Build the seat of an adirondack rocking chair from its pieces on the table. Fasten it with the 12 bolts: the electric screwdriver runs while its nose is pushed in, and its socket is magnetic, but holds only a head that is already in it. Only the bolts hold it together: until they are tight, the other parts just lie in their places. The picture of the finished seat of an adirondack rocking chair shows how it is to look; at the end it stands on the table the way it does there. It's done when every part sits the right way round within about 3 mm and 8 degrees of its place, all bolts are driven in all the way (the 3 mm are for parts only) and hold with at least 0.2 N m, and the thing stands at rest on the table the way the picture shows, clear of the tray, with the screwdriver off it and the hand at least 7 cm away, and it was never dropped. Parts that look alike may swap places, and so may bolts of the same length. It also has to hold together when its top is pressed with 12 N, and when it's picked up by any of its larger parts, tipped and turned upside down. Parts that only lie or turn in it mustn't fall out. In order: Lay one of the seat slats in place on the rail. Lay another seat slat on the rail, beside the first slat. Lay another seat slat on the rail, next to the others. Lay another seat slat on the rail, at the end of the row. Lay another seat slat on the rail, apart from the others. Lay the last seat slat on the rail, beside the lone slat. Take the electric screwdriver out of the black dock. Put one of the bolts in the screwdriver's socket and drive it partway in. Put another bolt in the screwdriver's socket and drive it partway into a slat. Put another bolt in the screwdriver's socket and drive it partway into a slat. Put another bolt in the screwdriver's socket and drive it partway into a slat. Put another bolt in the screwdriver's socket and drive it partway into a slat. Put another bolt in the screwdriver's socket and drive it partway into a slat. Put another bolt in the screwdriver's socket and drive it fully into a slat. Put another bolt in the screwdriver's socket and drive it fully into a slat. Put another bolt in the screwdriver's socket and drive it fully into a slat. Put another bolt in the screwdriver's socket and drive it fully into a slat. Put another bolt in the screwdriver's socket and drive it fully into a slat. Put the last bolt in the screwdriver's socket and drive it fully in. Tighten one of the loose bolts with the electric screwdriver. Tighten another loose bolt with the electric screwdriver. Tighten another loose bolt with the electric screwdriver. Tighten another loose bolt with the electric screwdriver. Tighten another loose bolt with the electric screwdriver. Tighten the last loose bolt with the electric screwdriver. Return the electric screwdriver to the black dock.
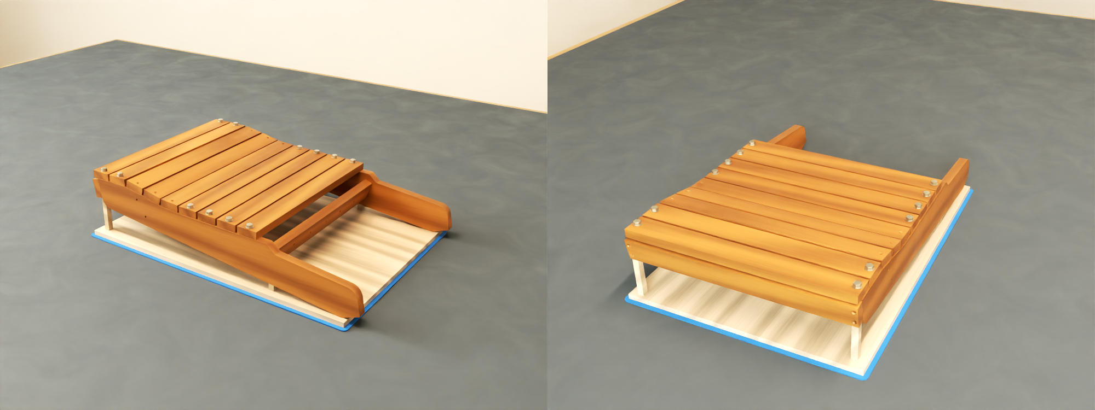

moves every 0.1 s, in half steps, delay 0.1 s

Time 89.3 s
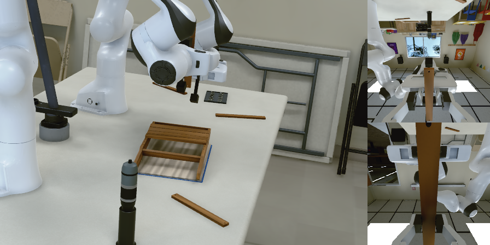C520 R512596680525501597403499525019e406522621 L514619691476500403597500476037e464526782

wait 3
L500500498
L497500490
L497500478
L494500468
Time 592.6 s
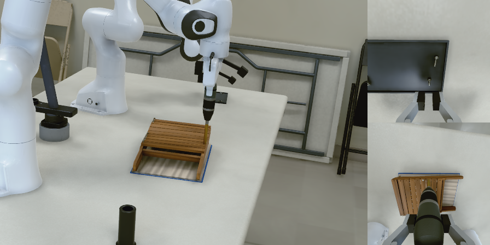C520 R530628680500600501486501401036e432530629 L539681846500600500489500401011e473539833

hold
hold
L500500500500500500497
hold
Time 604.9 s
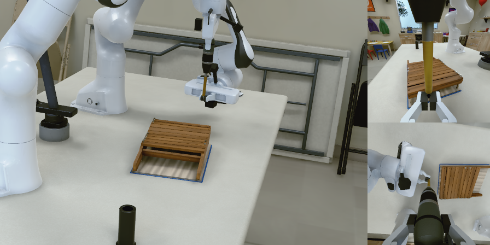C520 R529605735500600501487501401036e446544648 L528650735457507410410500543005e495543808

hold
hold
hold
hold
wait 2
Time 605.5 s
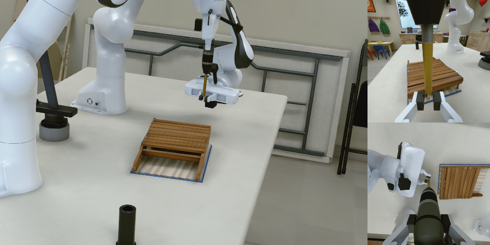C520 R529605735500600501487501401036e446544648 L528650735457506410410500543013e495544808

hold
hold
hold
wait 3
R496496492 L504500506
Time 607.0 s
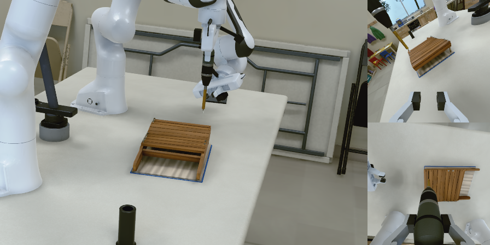C520 R528610709501600501487501401036e436533636 L535656761459533415429547553024e489540812

R505518398 L523536601510538415500
R503520400 L523534599512544419500
R501518404 L523530599514548423500
R502516420 L521528597514554427500
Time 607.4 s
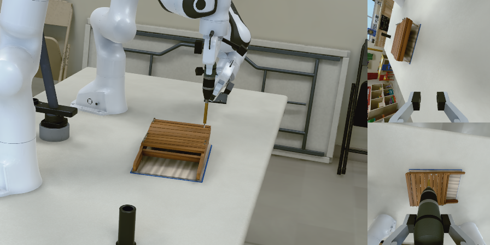C520 R529614687501600501487501401036e429528630 L540663783465562430487571569024e484537813

R505512440 L519528597516560431500
R504512464 L517528599519564435500
R501512482 L519526603521566441500
R498512496 L519528605523570447500e493500518
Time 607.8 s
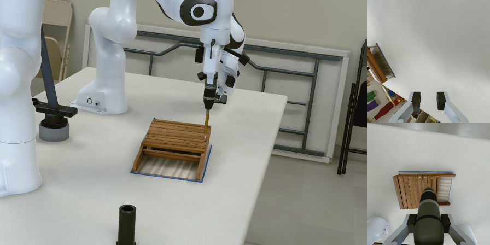C520 R529618675501600501486501401036e426527628 L544669805476584452553553566024e481535813

R500510500 L519530605527574451500
R500506500 L519530599528574456500
L519528595530574462500
L516524581529564470500
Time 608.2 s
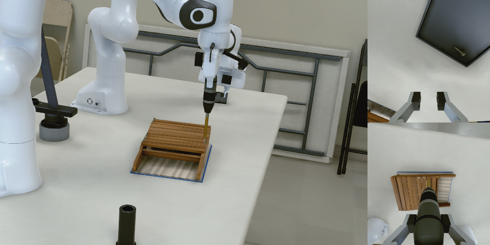C520 R529620675501600501486501401036e427527628 L548675827489597479594517530024e481536818

L513516565523552481500
L510512546517538487500
L506510530514524491500
L503508518510514495500
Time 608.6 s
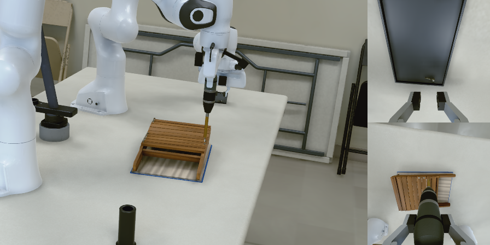C520 R529620675501600501486501401036e427527628 L551678840499600496600501495024e483538821

L503504512506508498500
L500502506
hold
L500502500500500500500
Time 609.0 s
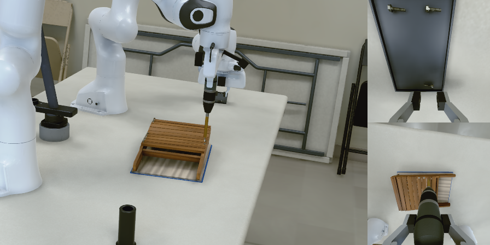C520 R529620675501600501486501401036e427527628 L551679843500600500599500490024e484539821

hold
hold
hold
hold
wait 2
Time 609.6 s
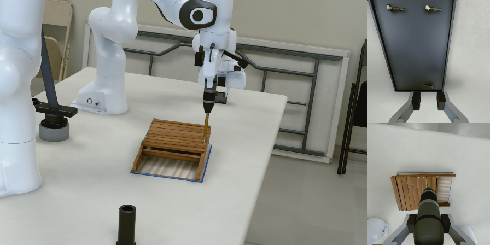C520 R529620675501600501486501401036e427527628 L551679843500600500599500490024e484539821

R500500500
R500506498
R498512498
R498514498
R500510500
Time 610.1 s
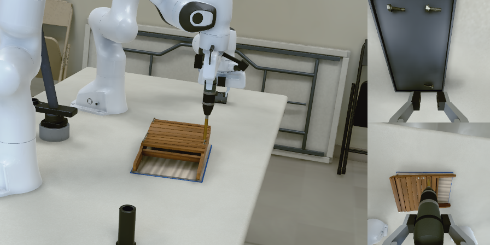C520 R529622675500600501486501401036e427527628 L551679843500600500599500490024e484539821

R500506500
R500502500
R502502500
R502504500
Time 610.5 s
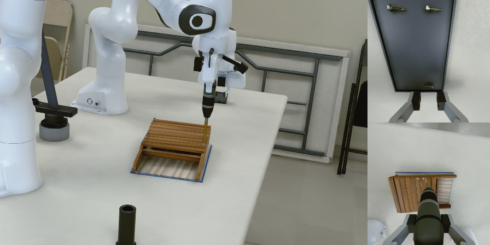C520 R529624674501600501486501401036e428528628 L551679843500600500599500490024e484539821

R500504502
R500502502
hold
hold
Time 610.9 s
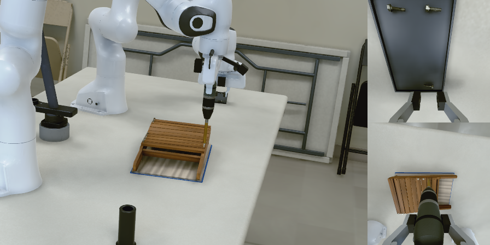C520 R529625675501600501487501401036e428528628 L551679843500600500599500490024e484539821

hold
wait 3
R500500500
R500502502
R500502502
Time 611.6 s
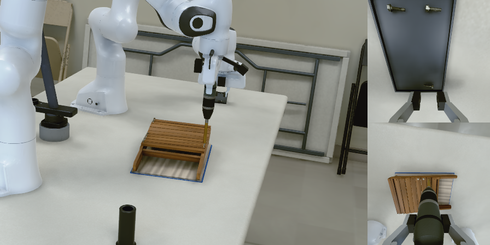C520 R529625675501600501486501401036e429528628 L551679843500600500599500490024e484539821

R500502502
hold
R498502500
R500502500
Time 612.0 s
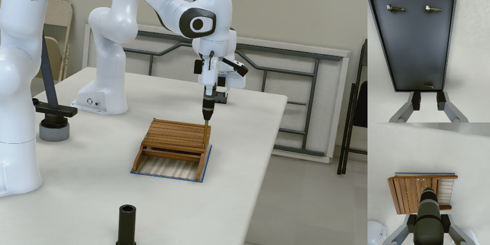C520 R529626675500600501486501401036e429528628 L551679843500600500599500490024e484539821

R500502500
hold
hold
hold
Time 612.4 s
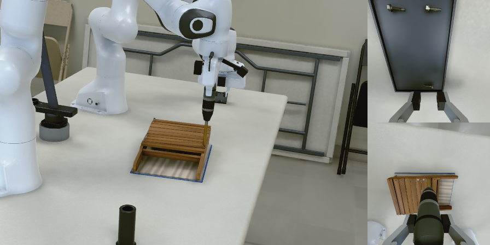C520 R529626675500600501486501401036e429528628 L551679843500600500599500490024e484539821

hold
hold
hold
hold
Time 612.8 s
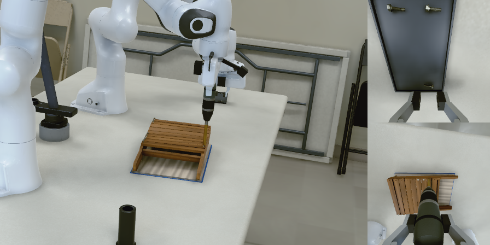C520 R529626675501600501486501401036e429528628 L551679843500600500599500490024e484539821

R500500498
R500500496
R500500494
hold
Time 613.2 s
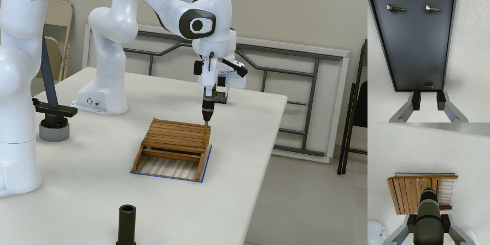C520 R529626675501600501486501401036e429528628 L551679843500600500599500490024e484539821

hold
R500500500
R500500502
hold
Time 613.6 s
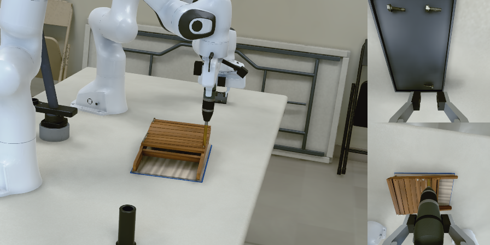C520 R529627674501600501486501401036e429528627 L551679843500600500599500490024e484539821

hold
hold
hold
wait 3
R498502500
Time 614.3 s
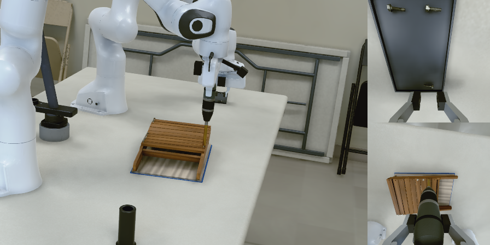C520 R529627675501600501486501401036e429528628 L551679843500600500599500490024e484539821

R498504502
R500508502
R500510500
R500510500
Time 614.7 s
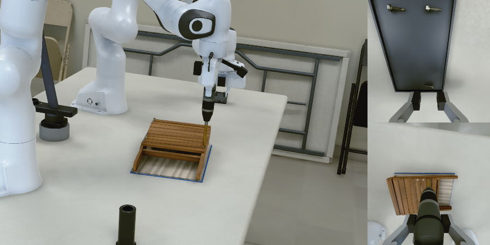C520 R529627675501600500486500401036e429528628 L551679843500600500599500490024e484539821

hold
hold
hold
hold
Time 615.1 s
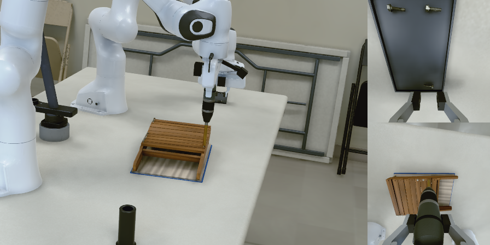C520 R529627675501600500486500401036e430529628 L551679843500600500599500490024e484539821

hold
hold
hold
hold
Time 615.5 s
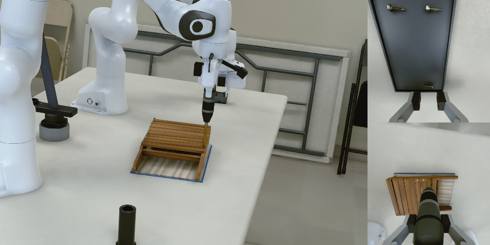C520 R529627675501600500486500401036e430529628 L551679843500600500599500490024e484539821

hold
hold
hold
hold
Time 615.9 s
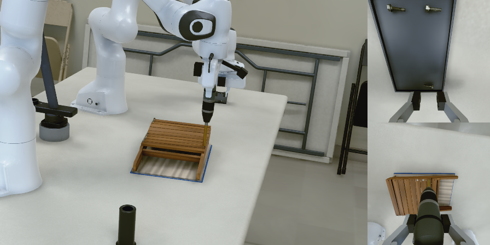C520 R529628675501600500486500401036e430529628 L551679843500600500599500490024e484539821

hold
hold
R500506500
R500508500
